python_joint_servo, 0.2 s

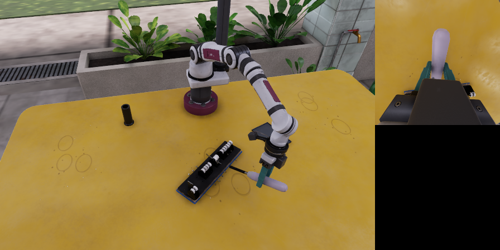R joints -14 62 52 -31 75 -37, 552 98 82, 8 -13 -99, 55 -82 16, 29. Camera 1053 -237 860, -73 11 -68, 18 98 -2
arm.servo_j([-0.243, 1.078, 0.902, -0.544, 1.315, -0.652])
arm.gripper.move(0.029)

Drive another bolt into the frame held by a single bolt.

arm.servo_j([-0.239, 1.068, 1.004, -0.482, 1.161, -0.634])
arm.gripper.move(0.000)
